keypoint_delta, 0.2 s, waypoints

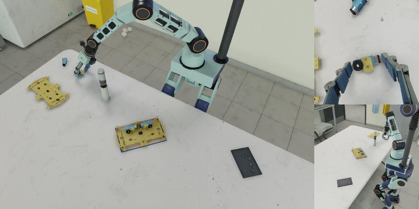R -436 1036 1107, -45 89 9, 54 19 82, 75. Base. Camera 1830, 3 77 63, 100 -3 0

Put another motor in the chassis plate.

R500500500512505519488496481
